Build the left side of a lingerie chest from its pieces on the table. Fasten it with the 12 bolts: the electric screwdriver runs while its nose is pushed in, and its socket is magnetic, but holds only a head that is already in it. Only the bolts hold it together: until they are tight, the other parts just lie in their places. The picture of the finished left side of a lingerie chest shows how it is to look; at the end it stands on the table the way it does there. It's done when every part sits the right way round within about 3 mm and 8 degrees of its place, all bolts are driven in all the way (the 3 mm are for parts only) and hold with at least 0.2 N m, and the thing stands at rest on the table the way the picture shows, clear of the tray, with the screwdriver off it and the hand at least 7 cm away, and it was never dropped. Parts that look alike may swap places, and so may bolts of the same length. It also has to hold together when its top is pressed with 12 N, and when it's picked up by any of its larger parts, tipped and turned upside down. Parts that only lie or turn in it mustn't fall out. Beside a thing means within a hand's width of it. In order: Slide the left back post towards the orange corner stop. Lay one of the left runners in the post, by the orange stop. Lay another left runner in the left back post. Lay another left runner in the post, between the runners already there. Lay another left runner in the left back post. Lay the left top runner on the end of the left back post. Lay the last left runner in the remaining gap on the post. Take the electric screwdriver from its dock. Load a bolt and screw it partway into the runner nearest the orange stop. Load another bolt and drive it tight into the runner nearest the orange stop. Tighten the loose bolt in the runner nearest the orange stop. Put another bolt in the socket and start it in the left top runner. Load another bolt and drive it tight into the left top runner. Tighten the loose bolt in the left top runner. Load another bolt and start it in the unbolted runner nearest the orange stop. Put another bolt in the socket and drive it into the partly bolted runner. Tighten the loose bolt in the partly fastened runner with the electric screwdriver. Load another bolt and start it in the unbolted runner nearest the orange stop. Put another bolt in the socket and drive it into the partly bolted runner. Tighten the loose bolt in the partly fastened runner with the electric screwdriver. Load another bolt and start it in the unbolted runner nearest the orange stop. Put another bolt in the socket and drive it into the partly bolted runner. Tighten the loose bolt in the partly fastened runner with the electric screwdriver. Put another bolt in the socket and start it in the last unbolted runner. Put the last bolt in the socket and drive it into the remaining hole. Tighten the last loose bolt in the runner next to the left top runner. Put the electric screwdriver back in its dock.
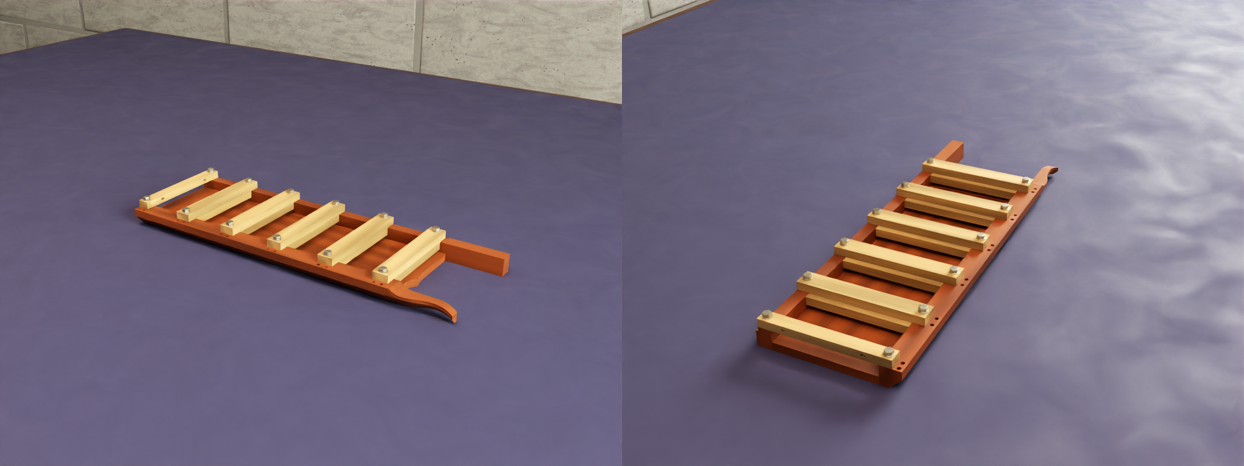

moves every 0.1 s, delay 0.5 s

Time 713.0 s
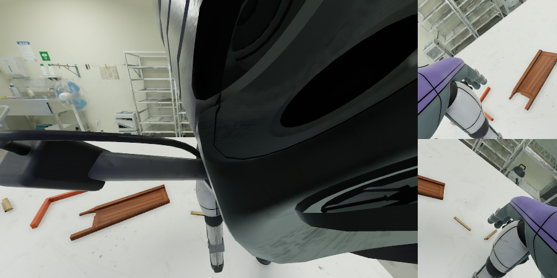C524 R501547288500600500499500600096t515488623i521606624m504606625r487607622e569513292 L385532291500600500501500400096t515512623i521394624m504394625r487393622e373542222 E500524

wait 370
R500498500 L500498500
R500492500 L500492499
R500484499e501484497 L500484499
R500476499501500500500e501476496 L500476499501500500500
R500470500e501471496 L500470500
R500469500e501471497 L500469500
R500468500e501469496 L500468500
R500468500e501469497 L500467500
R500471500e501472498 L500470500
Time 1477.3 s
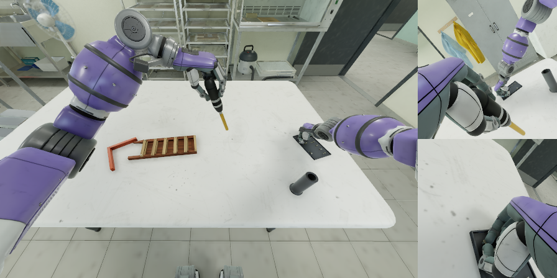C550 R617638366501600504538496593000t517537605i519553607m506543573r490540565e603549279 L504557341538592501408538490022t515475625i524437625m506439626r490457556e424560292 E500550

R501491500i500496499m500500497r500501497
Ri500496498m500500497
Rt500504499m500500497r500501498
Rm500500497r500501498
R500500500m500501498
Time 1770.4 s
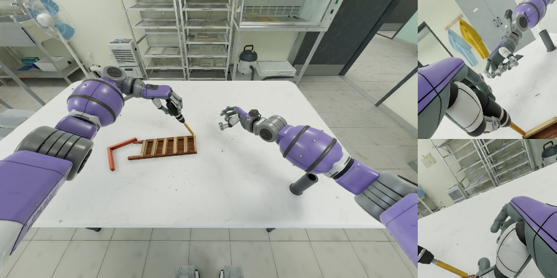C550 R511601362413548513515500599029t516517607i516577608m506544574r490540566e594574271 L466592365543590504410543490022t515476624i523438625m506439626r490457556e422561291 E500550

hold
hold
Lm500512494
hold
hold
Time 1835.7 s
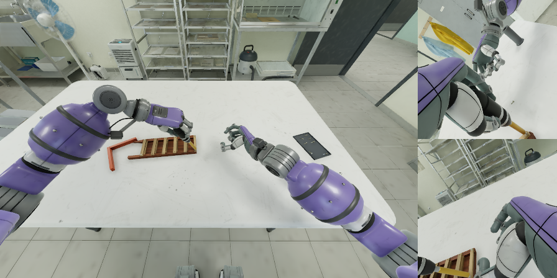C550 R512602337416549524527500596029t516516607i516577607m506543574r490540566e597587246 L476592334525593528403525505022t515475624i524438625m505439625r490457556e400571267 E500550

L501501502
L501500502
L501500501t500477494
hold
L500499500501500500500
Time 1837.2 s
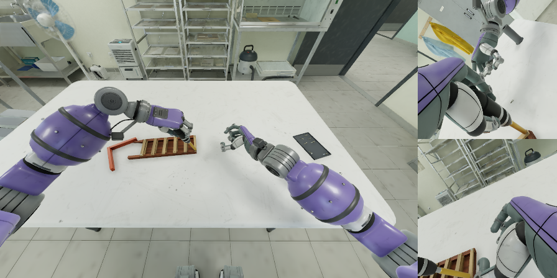C550 R512602337416549524527500596029t516516607i516577607m506543574r490540566e597587246 L476593334525593528403524506022t515475624i524438625m505439625r490457556e401572267 E500550

hold
hold
hold
hold
hold
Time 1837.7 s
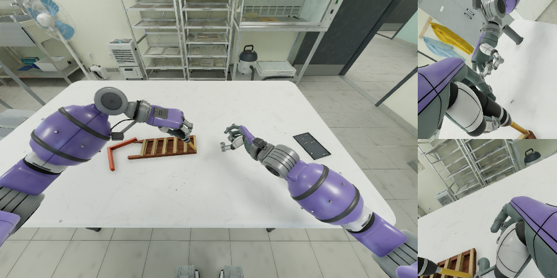C550 R512602337416549524527500596029t516516607i516577607m506543574r490540566e597587246 L476593334525593528403524506022t515475624i524438625m505439625r490457556e401572267 E500550

hold
hold
hold
hold
hold
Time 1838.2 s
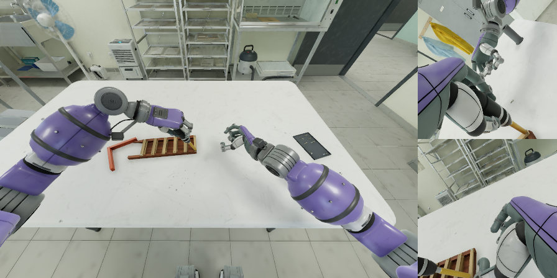C550 R512602337416549524527500596029t516516607i516577607m506543574r490540566e597587246 L476593334525593528403524506022t515475624i524438625m505439625r490457556e401572267 E500550

hold
Li498509497
hold
hold
hold
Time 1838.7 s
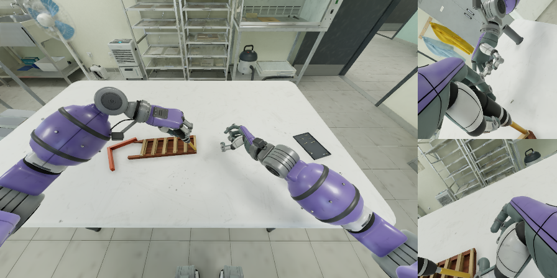C550 R512602337416549524527500596029t516516607i516577607m506543574r490540566e597587246 L476593334525593528403524506022t515475624i524438625m505439625r490457556e401572267 E500550

hold
hold
hold
hold
hold
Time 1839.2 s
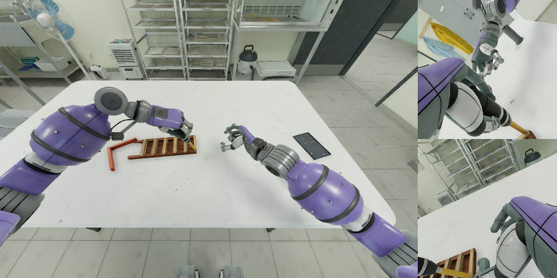C550 R512602337416549524527500596029t516516607i516577607m506543574r490540566e597587246 L476593334525593528403524506022t515475624i524438625m505439625r490457556e401572267 E500550

hold
hold
hold
hold
hold
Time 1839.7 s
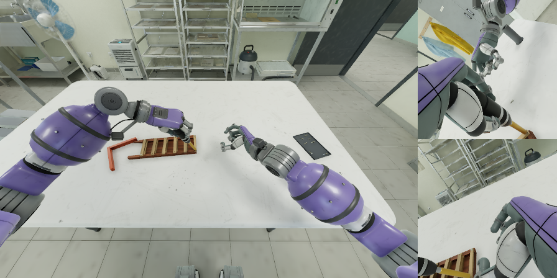C550 R512602337416549524527500596029t516516607i516577607m506543574r490540566e597587246 L476593334525593528403524506022t515475624i524438625m505439625r490457556e401572267 E500550

hold
hold
hold
L503498504497500502500
L509496511492500506500
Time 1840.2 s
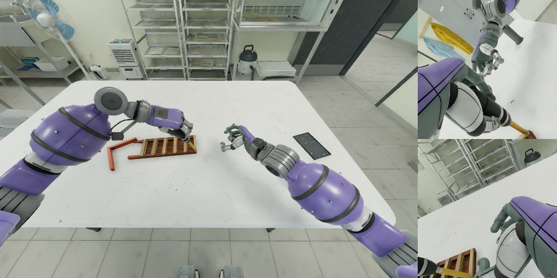C550 R512602337416549524527500596029t516516607i516577607m506543574r490540566e597587246 L476593334525593528403524506022t515475624i524438625m505439625r490457556e401572267 E500550

L514494518487500509500
L515495520486500511500
L516497520486500511500
L516498519486500511500
L514499514489500508500
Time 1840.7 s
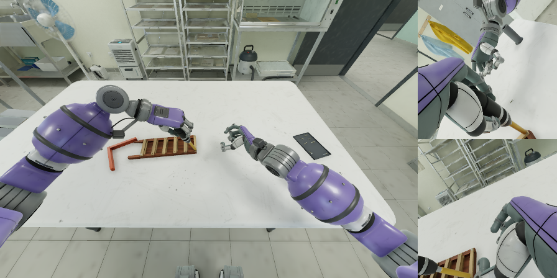C550 R512602337416549524527500596029t516516607i516577607m506543574r490540566e597587247 L478592336522595524402521504022t515475624i524438625m505439625r490457556e403571271 E500550

L508500507494500505500
L502500502
hold
hold
hold
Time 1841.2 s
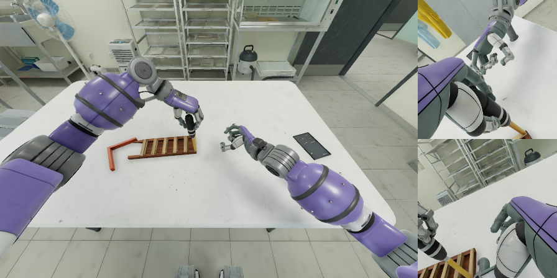C550 R512602337416549524527500596029t516516607i516577607m506543574r490540566e597587246 L484591344505600501400505502022t515475624i524438625m505439625r490457556e417564287 E500550

R500500500
hold
hold
hold
hold
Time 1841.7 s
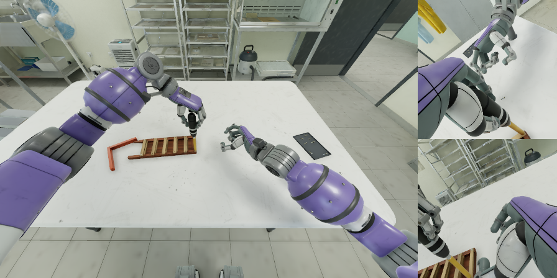C550 R512602337416549524527500596029t516516607i516577607m506543574r490540566e597587246 L485591345503600498400503501022t515475624i524438625m505439625r490457556e421562290 E500550

hold
hold
hold
Lm501512495
hold
